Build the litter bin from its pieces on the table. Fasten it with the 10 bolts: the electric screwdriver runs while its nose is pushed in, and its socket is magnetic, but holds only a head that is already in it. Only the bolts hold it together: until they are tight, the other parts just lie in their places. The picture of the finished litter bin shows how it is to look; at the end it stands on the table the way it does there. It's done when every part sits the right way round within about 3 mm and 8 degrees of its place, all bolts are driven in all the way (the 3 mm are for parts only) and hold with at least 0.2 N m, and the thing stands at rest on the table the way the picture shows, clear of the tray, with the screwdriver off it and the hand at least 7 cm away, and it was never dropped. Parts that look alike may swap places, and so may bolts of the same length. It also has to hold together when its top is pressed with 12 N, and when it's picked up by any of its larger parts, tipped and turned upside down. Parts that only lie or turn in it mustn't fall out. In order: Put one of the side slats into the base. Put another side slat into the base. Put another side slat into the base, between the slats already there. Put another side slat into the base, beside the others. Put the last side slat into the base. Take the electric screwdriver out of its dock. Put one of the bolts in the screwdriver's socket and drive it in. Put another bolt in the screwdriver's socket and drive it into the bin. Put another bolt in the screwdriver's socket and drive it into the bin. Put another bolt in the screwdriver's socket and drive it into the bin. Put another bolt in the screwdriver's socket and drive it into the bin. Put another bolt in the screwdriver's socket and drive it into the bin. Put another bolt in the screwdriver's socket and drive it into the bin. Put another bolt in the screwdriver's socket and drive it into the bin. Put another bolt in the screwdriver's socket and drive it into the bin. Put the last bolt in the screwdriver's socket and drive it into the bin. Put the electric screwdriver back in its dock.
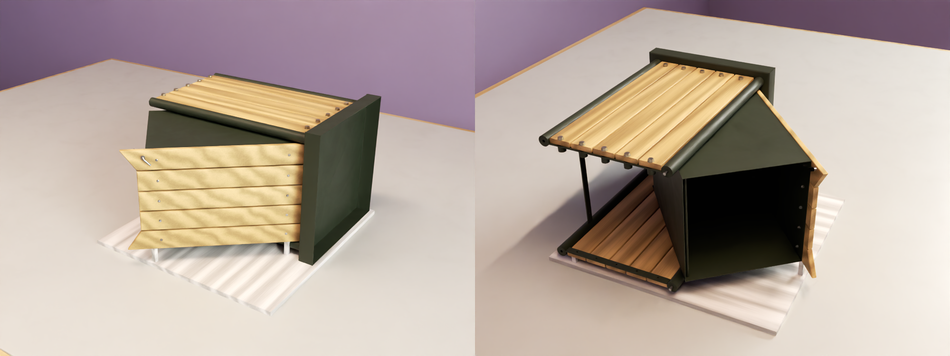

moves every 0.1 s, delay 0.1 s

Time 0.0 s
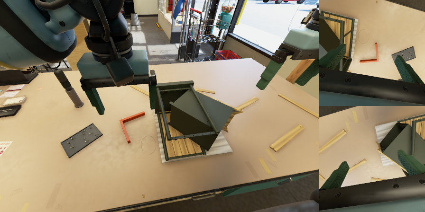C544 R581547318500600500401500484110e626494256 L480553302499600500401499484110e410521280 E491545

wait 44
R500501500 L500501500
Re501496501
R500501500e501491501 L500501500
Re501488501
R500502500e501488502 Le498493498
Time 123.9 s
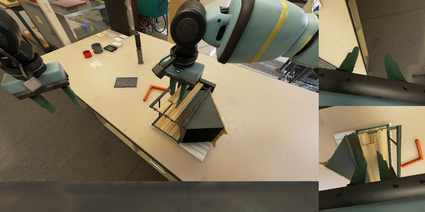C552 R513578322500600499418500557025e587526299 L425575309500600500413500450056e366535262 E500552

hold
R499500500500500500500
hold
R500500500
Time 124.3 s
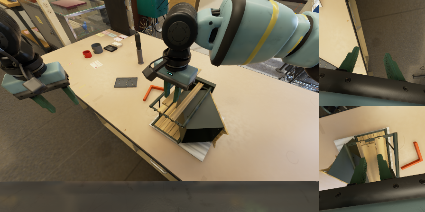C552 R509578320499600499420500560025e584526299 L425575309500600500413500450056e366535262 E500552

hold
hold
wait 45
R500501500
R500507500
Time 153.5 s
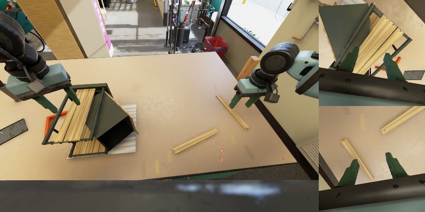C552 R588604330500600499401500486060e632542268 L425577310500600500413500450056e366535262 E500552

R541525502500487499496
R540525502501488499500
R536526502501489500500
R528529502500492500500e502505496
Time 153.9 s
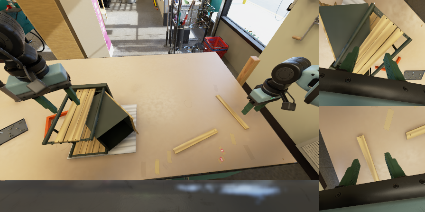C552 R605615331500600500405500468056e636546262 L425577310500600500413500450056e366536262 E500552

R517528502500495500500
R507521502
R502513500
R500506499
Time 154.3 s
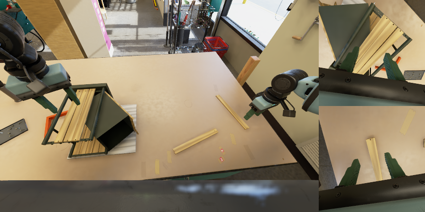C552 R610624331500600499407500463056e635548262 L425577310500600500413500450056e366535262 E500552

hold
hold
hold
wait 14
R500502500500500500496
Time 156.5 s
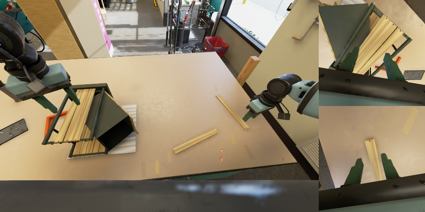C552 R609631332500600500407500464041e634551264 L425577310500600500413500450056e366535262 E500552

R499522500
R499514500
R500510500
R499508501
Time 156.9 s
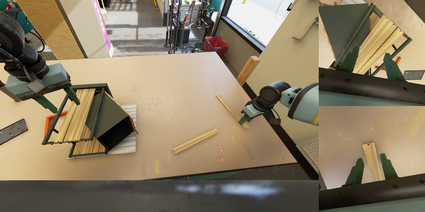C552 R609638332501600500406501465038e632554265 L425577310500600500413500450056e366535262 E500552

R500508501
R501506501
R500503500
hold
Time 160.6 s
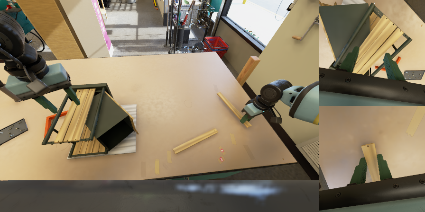C552 R608634332501600500406501465025e633553265 L425577310500600500413500450056e366536262 E500552

R470474494
R462476493
R459476493500499501500
R458478493
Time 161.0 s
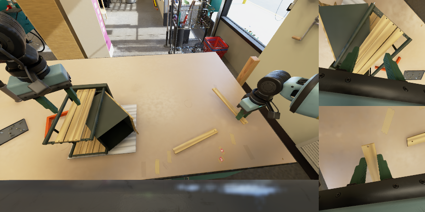C552 R595623330501600500406501465025e633549266 L425578310500600500413500450056e366536262 E500552

R458478494e491492514
R457477495500499500500
R457478494
R457478494
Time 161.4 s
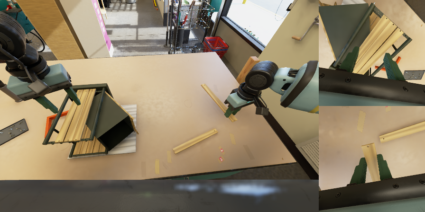C552 R576613327501600500407501464025e629546271 L425578310500600500413500450056e366536262 E500552

R458477496
R458477496e480489522
R458479496500499500500
R458478495
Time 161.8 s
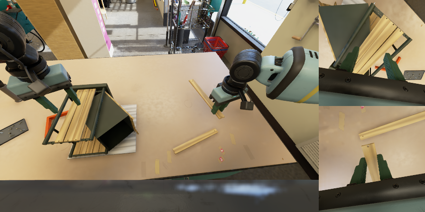C552 R557603325501600500407501463025e622543280 L425578310500600500413500450056e366536262 E500552

R459478494
R459479494500499500500
R458479494e471488520
R457477494
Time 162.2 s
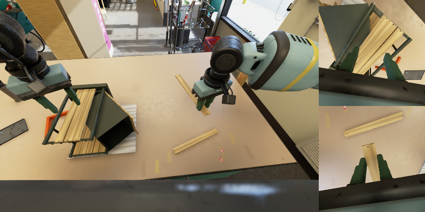C552 R539593322501600500407501462025e611539289 L425577310500600500413500450056e366536262 E500552

R457475493
R459476492500499501500
R463479492e470486512
R473485495
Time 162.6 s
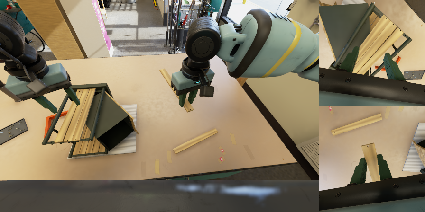C552 R521583318500600500408500461025e596533297 L425577310500600500413500450056e366535262 E500552

R483491497
R492496499
hold
hold
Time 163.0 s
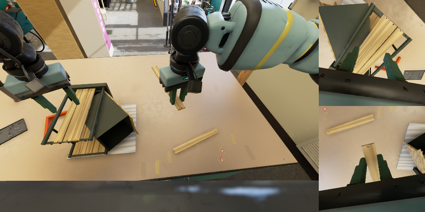C552 R514579317500600500408500461025e589529299 L425576310500600500413500450056e366535262 E500552

R500500500
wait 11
B500502499
B499505498
B498510497
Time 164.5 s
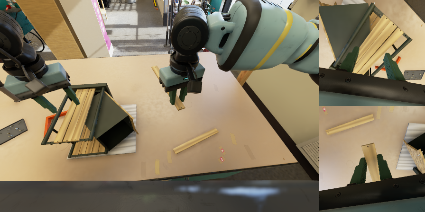C552 R514579317500600500408500461025e589529299 L425576310500600500413500450056e366535262 E500552

B497515495
B497520493
B497524491
B496527490
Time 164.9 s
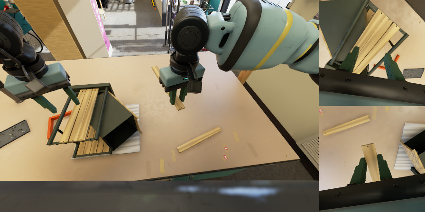C552 R514579317500600500408500461025e590529299 L425576310500600500413500450056e367535262 E500552

B495530489
B495533489
B494535488
B494536487
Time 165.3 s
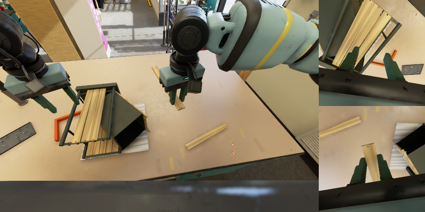C552 R514579317500600500408500461025e589529299 L425576310500600500413500450056e366535262 E500552

B495537487
B495537487
B494536487
B494534488
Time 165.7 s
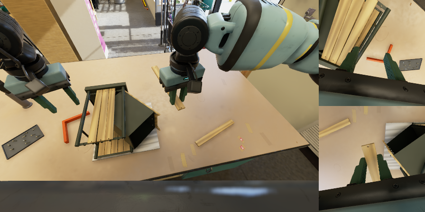C552 R514579317500600500408500461025e589529299 L425577310500600500413500450056e366535262 E500552

B495532489
B496530489
B496527490
B496523492
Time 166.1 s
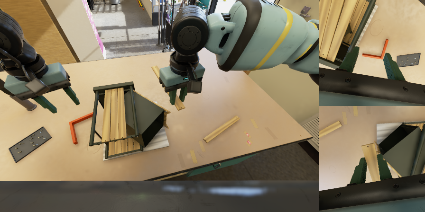C552 R514579317500600500408500461025e589529299 L425577310500600500413500450056e366535262 E500552

B497519493
B498515495
B498510496
B499505498
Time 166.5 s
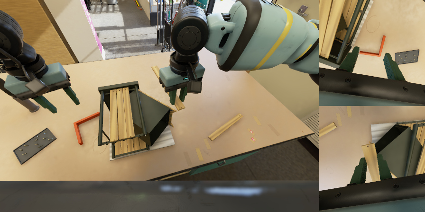C552 R514579317500600500408500461025e590529299 L425577310500600500413500450056e366535262 E500552

B499503499
B499505499
B497509497
B495515494
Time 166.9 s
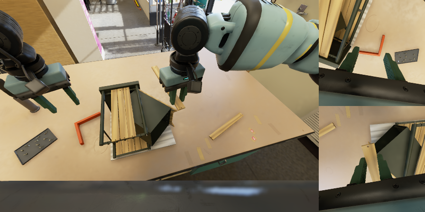C552 R514579317500600500408500461025e589529299 L425576310500600500413499450056e365535262 E500552

B494520492
B493524491
B491527490
B490531489
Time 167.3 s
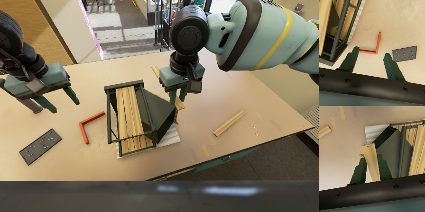C552 R514579317500600500408500461025e590529300 L425576310500600500413500450056e367535262 E500552

B490533488
B490535488
B489536487
B489537486
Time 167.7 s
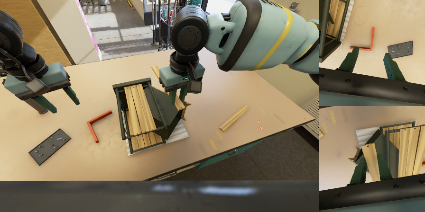C552 R514579317500600500408500461025e591529300 L425576310500600500413500450056e367535262 E500552

B489536486
B489535487
B489534488
B490532489
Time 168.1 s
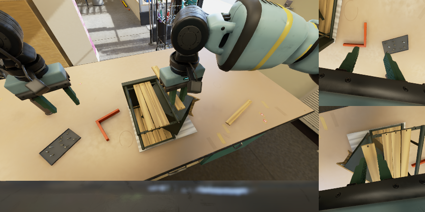C552 R514579317500600500408500461025e591529300 L425577310500600500413500450056e367535262 E500552

B491528490
B493524491
B494521492
B495517494
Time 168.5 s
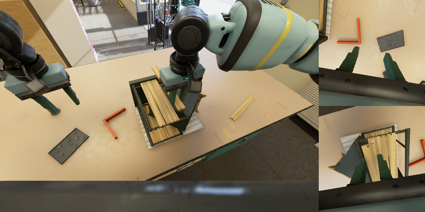C552 R514579317500600500408500461025e590529299 L425577310500600500413500450056e367535262 E500552

B496511496
B498506497
hold
hold
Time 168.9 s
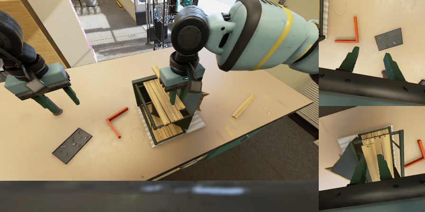C552 R514579317500600500408500461025e589529299 L425576310500600500413500450056e366535262 E500552

hold
hold
hold
hold
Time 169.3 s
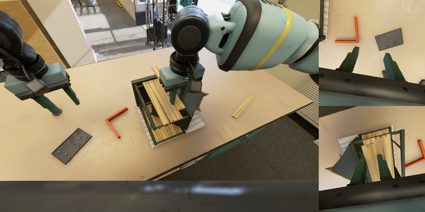C552 R514579317500600500408500461025e589529299 L425577310500600500413500450056e366535262 E500552

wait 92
R502504501
R505510502
R510518504
R515523506499500500500
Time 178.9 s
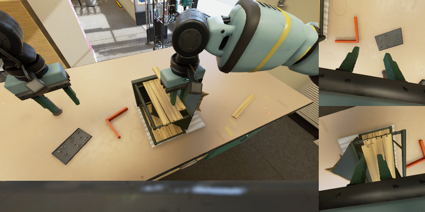C552 R515581317500600500408500461025e590530299 L425577310500600500413500450056e366535262 E500552

R515525507
R512523507499500499500
R508519506
R504513504
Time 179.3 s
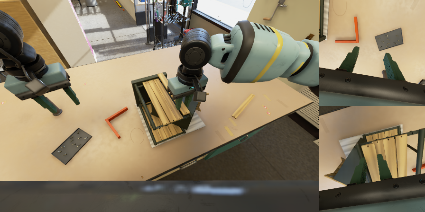C552 R521591320501600499408500461025e594536298 L425576310500600500413500450056e366535262 E500552

R502509503
R501508502
R500507501
R499503500499499500500
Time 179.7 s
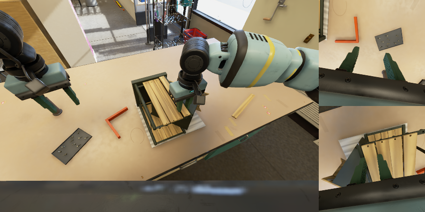C552 R522596321501600498408501461025e595539298 L425576310500600500413500450056e366535262 E500552

R500500499498500499500
hold
R500500500499501500500
R500500501499501500500
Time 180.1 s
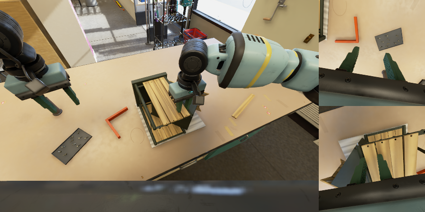C552 R522597321502600497408501461025e594539298 L425577310500600500413500450056e366535262 E500552

hold
R500500501499500499500
hold
R500500500
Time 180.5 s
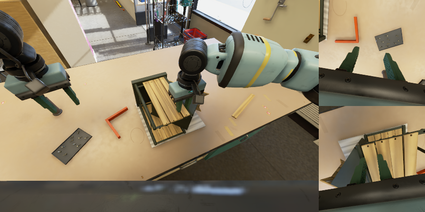C552 R522597322502600496408500461025e594539298 L425577310500600500413500450056e366535262 E500552

hold
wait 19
R500500500500500500514
R500500500500500500508
hold
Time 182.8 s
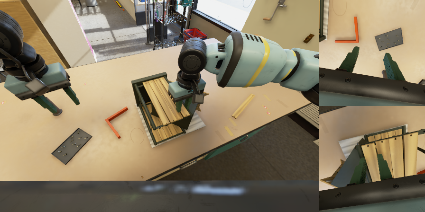C552 R522597322502600496408500461033e594539298 L425577310500600500413500450056e366535262 E500552

hold
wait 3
R500496500
R500491499500500500505e500492500
R499484499
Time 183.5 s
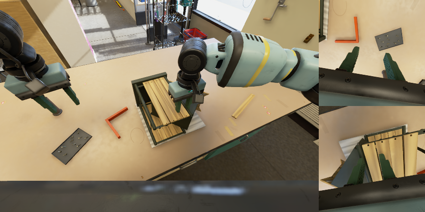C552 R522596322502600496408500461033e594539298 L425577310500600500413500450056e366535262 E500552

R499478499500500500513
R496472500
R493467500501500500512
R491463499502500501500
